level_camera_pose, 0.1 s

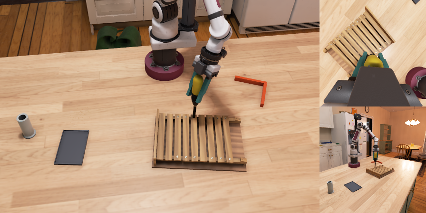R 119 838 819, -28 93 -24, -66 -1 75, 34. Camera 995, 0 74 68, 100 0 0
R530709455472593476434499575034

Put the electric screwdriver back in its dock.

R530709454471593478434497575000
